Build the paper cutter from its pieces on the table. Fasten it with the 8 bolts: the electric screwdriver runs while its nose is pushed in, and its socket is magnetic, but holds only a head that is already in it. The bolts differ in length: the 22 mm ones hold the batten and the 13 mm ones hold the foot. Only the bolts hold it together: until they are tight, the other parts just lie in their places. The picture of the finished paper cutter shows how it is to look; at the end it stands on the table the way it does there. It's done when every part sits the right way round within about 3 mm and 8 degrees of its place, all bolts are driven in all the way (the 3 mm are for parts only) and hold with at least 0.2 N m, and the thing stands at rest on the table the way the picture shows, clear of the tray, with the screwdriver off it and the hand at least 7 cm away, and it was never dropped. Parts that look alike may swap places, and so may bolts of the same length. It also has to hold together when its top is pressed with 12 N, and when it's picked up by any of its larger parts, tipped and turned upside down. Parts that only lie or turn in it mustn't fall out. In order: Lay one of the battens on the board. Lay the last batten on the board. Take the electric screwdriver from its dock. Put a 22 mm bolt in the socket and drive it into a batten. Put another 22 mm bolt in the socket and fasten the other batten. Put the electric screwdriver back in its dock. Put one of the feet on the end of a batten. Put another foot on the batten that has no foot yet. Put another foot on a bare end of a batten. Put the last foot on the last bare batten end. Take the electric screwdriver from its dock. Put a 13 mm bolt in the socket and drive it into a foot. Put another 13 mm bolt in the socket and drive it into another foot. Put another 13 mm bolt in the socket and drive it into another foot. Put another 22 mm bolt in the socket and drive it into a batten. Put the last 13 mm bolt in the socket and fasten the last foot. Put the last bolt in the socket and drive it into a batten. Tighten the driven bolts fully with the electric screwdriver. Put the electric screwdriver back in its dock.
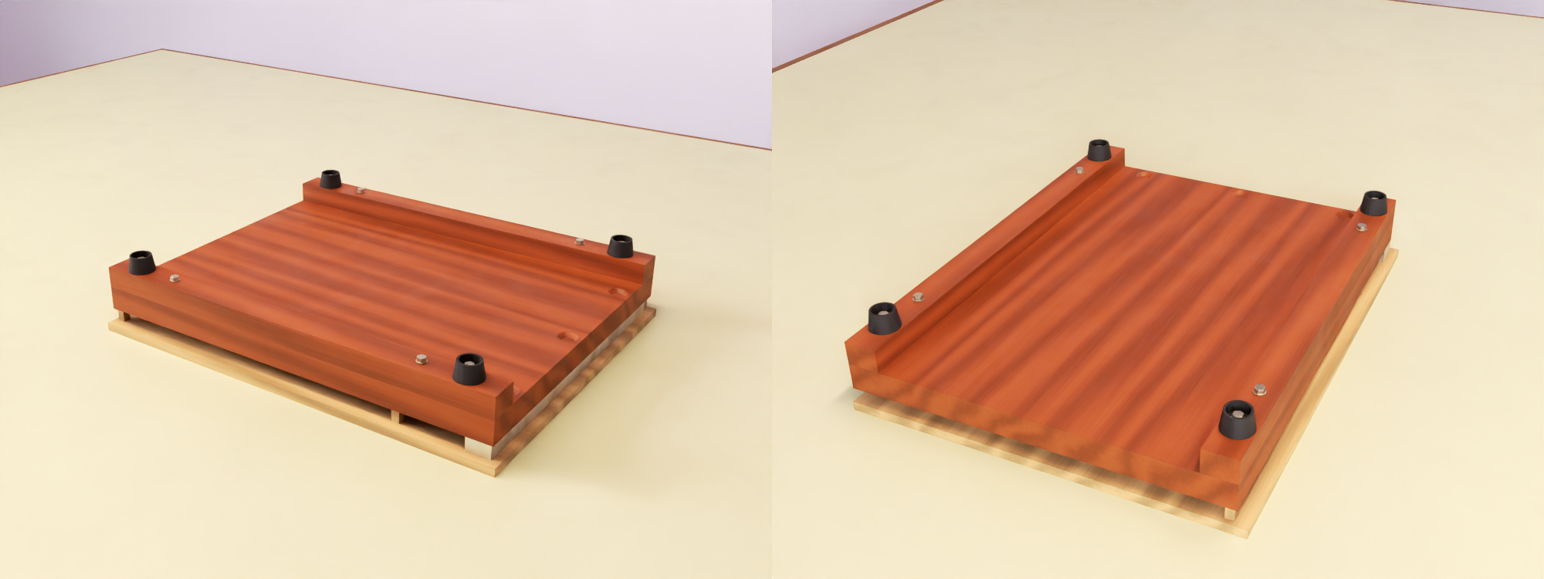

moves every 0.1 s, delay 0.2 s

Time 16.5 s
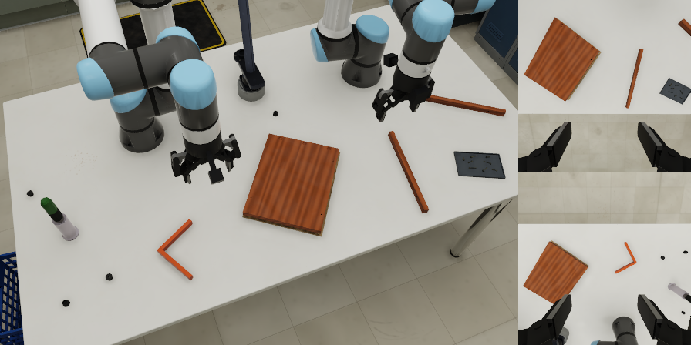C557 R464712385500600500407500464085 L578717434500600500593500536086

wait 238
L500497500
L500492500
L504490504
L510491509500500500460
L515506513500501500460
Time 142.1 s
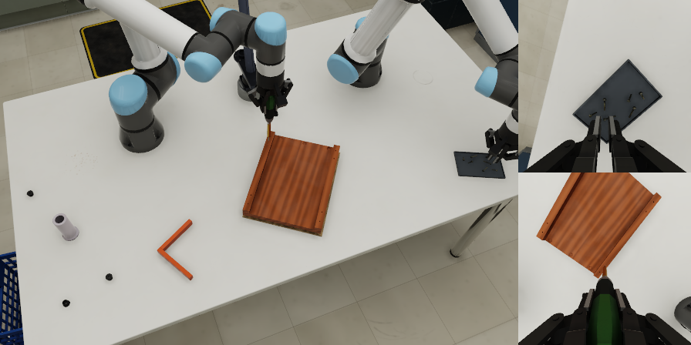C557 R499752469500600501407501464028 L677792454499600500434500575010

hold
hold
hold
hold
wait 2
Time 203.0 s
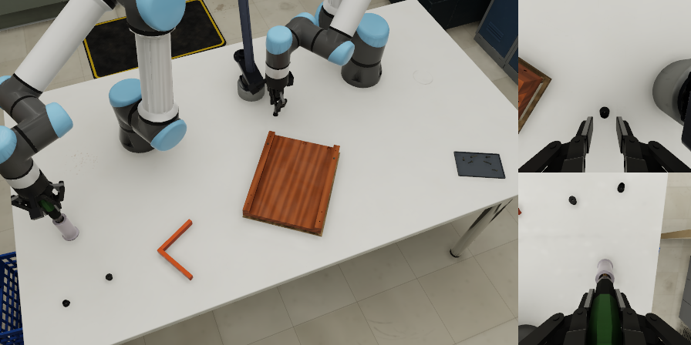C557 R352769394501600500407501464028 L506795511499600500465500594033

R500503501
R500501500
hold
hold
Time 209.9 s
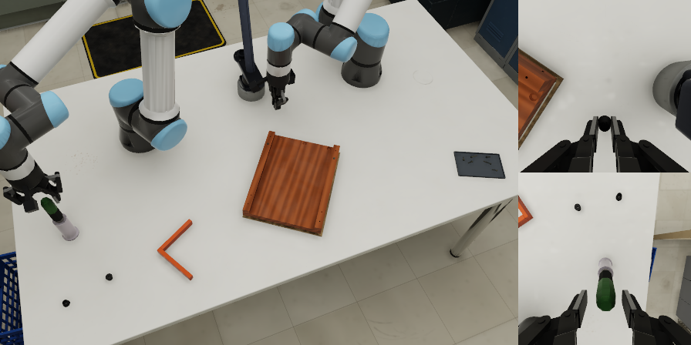C557 R353756394501600499407500464048 L506788507499600500465500594018

R534522469 L491485450
R532527470 L492496449
R529530471 L494511460
R528532471500500500500 L496522473499500500500
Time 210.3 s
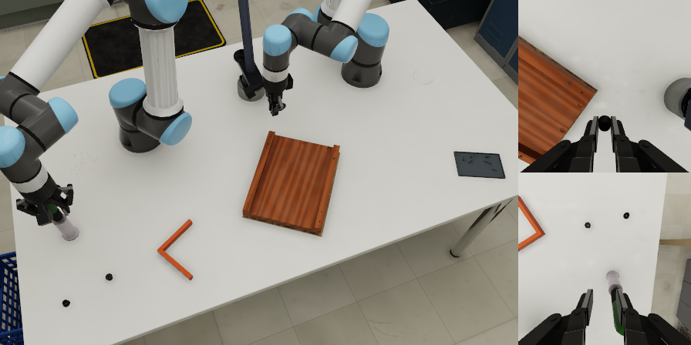C557 R365758383500600500407500464032 L503777488500600501465499594017

R528536470 L498521485
R528536470 L499513494
R526539473 L500507499
R523542477
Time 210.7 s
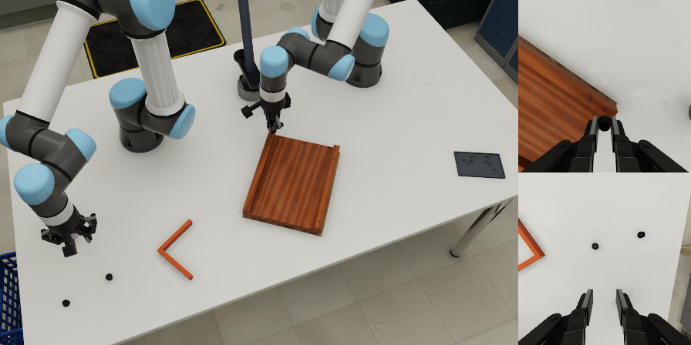C557 R378772370500600501407500464032 L502784477500600501465499594017

R518539484
R513531489
R507523493
R503514497
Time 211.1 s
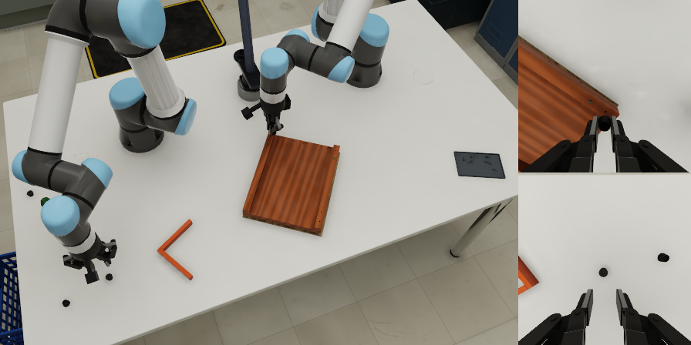C557 R387788362500600501407500464032 L502786477500600500465500594017

R501506499
R501503500
hold
R500500500
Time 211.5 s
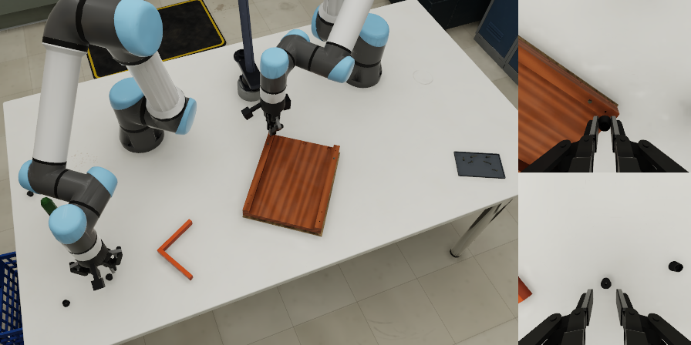C557 R388794360500600500407500464032 L502786477500600500465500594017

hold
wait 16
L499502500
L498509500
L498513500
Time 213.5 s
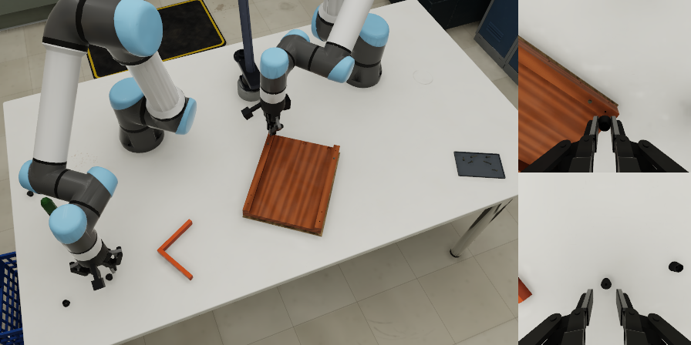C557 R388794360500600500407500464032 L502786477500600500465500594017

L499511500
L500507500
L500505500
L500503500
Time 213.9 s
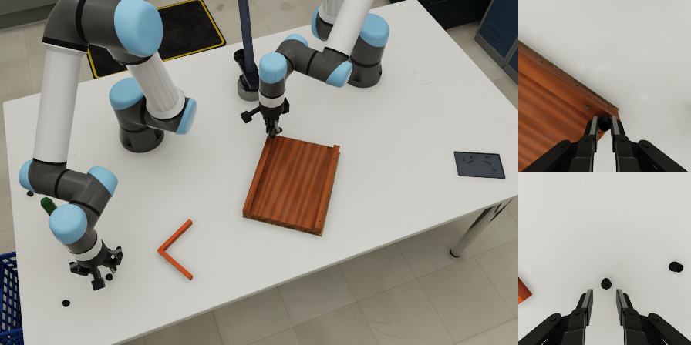C557 R388794360500600500407500464032 L501790477500600500465500594017

hold
hold
hold
hold
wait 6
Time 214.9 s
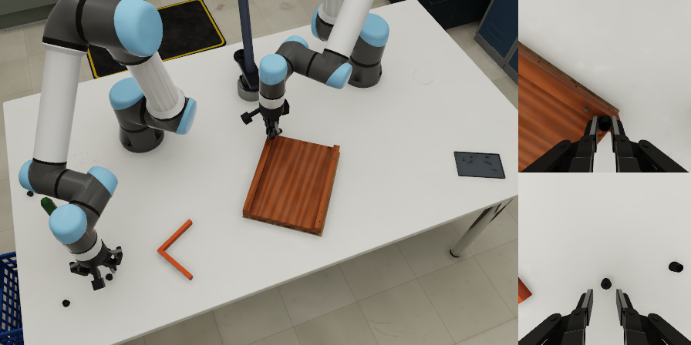C557 R388794360500600500407500464032 L501791477500600500465500594017

L500500500500500500515
L500500500500500500506
hold
hold
hold
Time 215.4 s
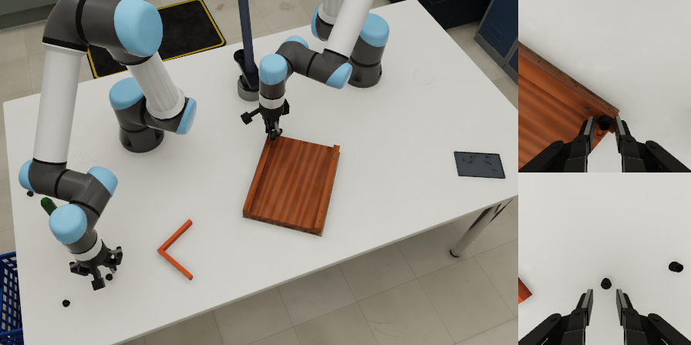C557 R388794360500600500407500464032 L501791477500600500465500594022

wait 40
R499506500
R498515500
R498518500
R499514500
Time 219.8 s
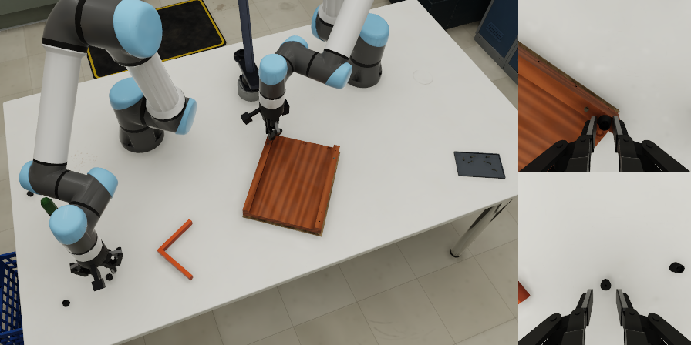C557 R388796360500600500407500464032 L501791477500600500465500594023

R500509500
R500507500
R500505500
R500503500500500500467
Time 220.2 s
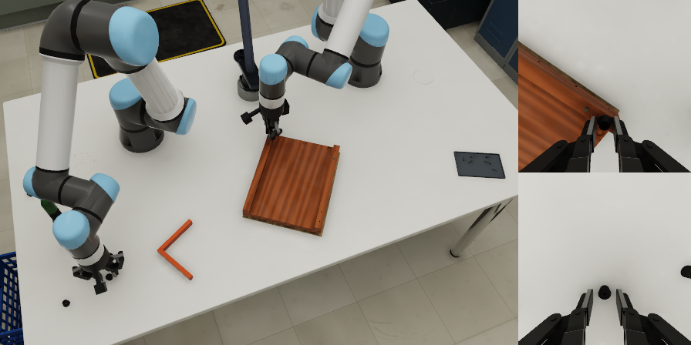C557 R388801360500600500407500464032 L501791477500600500465500594023

hold
hold
hold
hold
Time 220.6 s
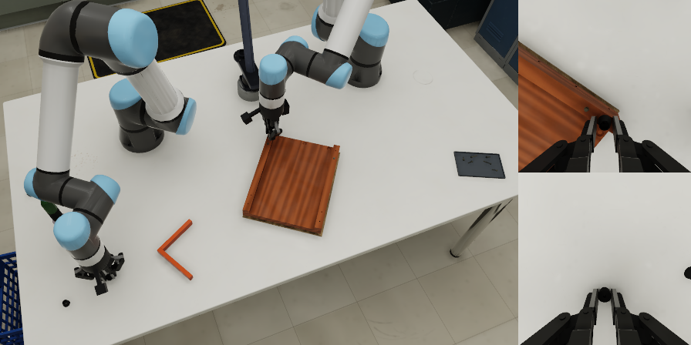C557 R388802360500600500407500464017 L501792477500600500465500594023

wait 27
R500497499 L500498500
R500492499 L500493500
R501483501 L500483499499501501500
R504473504502501498500 L502474498499504502500
R510467507504502495500 L504467494497510504507
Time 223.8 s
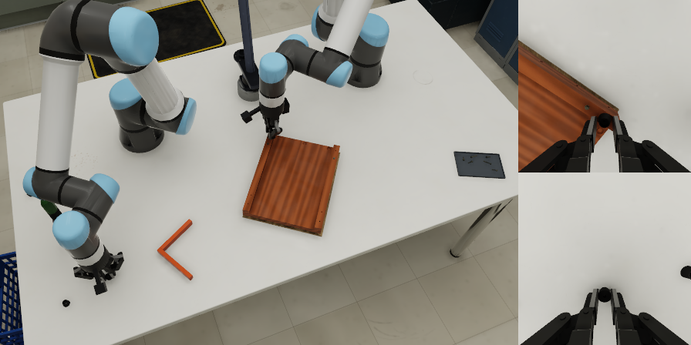C557 R388800360500600500407500464017 L501789477500600500465500594023

R518463510507504491500 L505464487493518507500
R526463514510506487500 L506464482490524510500
R531466519512507485500 L507467482489527510500
R535470521514507484500 L506469482487528509500
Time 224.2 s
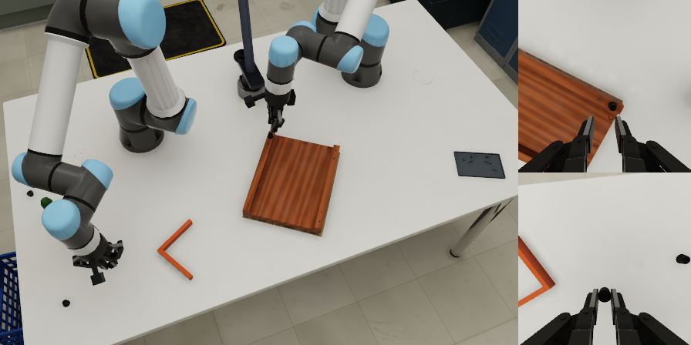C557 R394785364510599507406511469017 L503774473490599492485506599030

R539473522516508482500 L506468482484528509500
R541477522517508481500 L506471483482528508500
R543480523518508481500 L505474482480528508500
R543482523520508481500 L505476481479527507500
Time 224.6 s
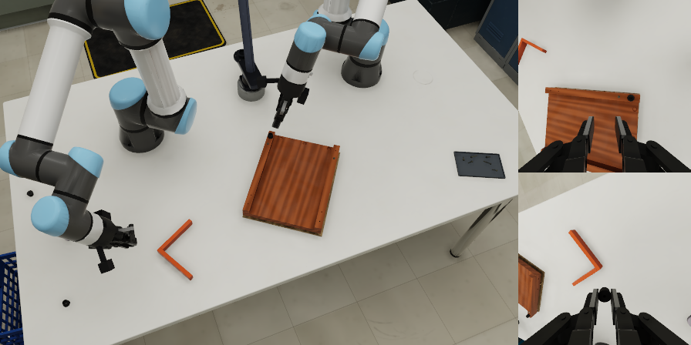C557 R409773373533591524408537485017 L506760465471593479524528593030

R539483521521508481500 L506475481478526505500
R538484521522507480500 L507474480476525504500
R539485523522507480500 L507474478475523504500
R539485522523506481500 L506474478474522503500
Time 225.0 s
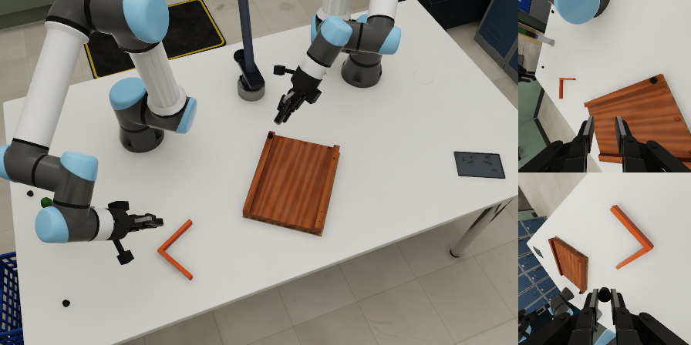C557 R427764383559570541421561510017 L509749457452581466553558562030

R540483521523505482500 L504472477473520502500
R540483521524504482500 L502472474474518502500
R540483523524503482500 L500473470475516501500
R538484523524502483500 L496478469479513501500
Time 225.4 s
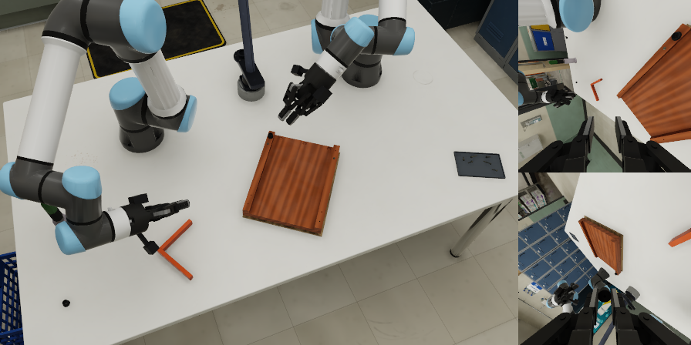C557 R444757393576536554440571538017 L511737447437564456564575516030

R536485522523501483500 L490487470486508501500
R536485521522500484500 L488495476492504501500
R538484521522500485500 L489501486497501501500
R541484523521499485500 L492503493
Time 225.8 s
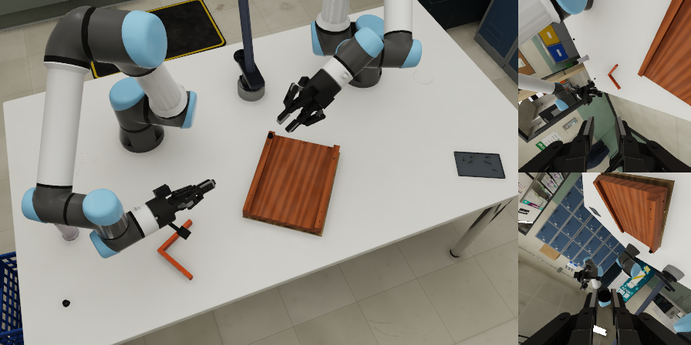C557 R461750403582498558458565563017 L509728434429551451564575485030

R540486524519498486500
R540486524517498487500
R541484524515498489500
R539485522512499492500
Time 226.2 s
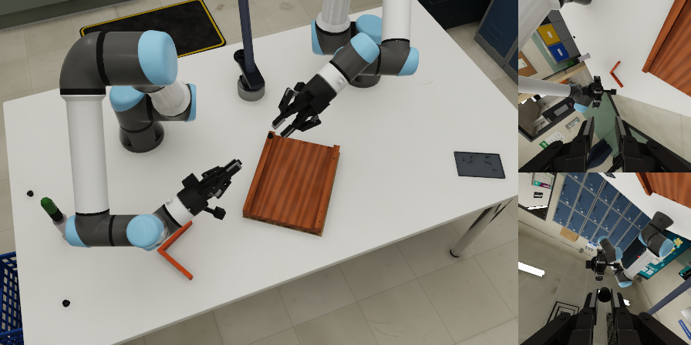C557 R478743414577466554468552579017 L506729432429550451564575483030

R534488519507499495500
R525492514504500497500
R516496508
R508499504
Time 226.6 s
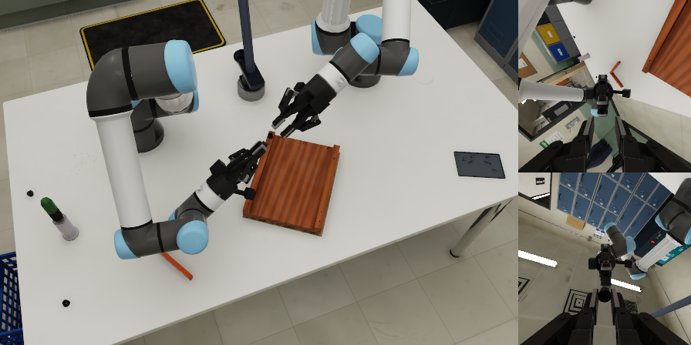C557 R494736423571451550470544585017 L506729432429550451564575484030

hold
hold
hold
R500500500
